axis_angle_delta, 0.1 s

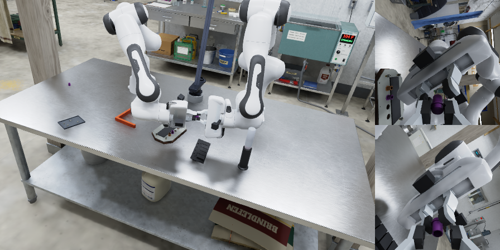R 486 150 179, -33 94 -2, 47 18 87, 30. L 476 174 179, 34 -94 0, -13 -5 99, 15. Camera 1554 473 842, -80 -26 -54, -36 93 8

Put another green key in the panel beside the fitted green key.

right position: 0.0 0.1 0.0; rotation: -0.29 0.07 -0.95 0.1; gripper: 0.0
left position: 0.0 0.0 0.0; gripper: 0.0
